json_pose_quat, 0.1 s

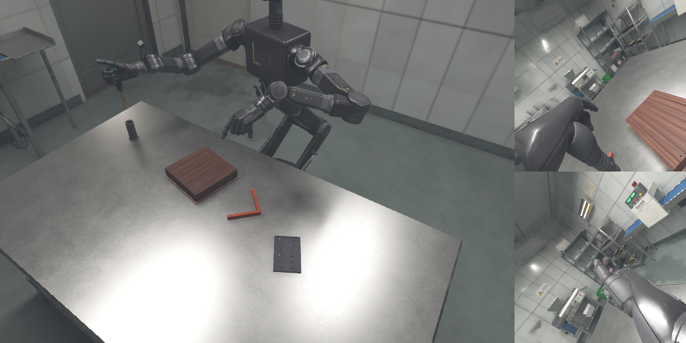R 718 -271 362, 82 57 1, 57 -82 -1, 0, tips 65 95 79, 22 49 76, 5 45 75, -12 43 73, -29 48 75. L 489 299 275, 30 -6 -95, -93 20 -31, 72, tips 15 12 123, 15 -106 123, 6 -44 75, -10 -40 66, -21 -39 60. Base. Camera 1126 1126 1059, -49 -55 -68, -75 66 1
{"right": {"position": [0.718, -0.271, 0.362], "rotation": [0.215, -0.672, -0.206, -0.678], "gripper": 0.000, "thumb": [0.065, 0.095, 0.079], "index": [0.022, 0.049, 0.076], "middle": [0.005, 0.045, 0.075], "ring": [-0.012, 0.043, 0.073], "little": [-0.029, 0.048, 0.075]}, "left": {"position": [0.489, 0.299, 0.275], "rotation": [0.099, -0.620, 0.768, -0.121], "gripper": 0.072, "thumb": [0.015, 0.012, 0.123], "index": [0.015, -0.106, 0.123], "middle": [0.006, -0.044, 0.075], "ring": [-0.010, -0.040, 0.066], "little": [-0.021, -0.039, 0.060]}, "base": [0.000, 0.000, 0.000]}

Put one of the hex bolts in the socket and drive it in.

{"right": {"position": [0.717, -0.270, 0.363], "rotation": [0.214, -0.673, -0.207, -0.677], "index": [0.022, 0.049, 0.074], "middle": [0.005, 0.046, 0.072], "ring": [-0.012, 0.044, 0.070]}, "left": {"position": [0.489, 0.300, 0.275], "rotation": [0.099, -0.620, 0.768, -0.122], "index": [0.016, -0.106, 0.124], "middle": [0.006, -0.043, 0.075]}, "base": [-0.007, 0.029, 0.012]}
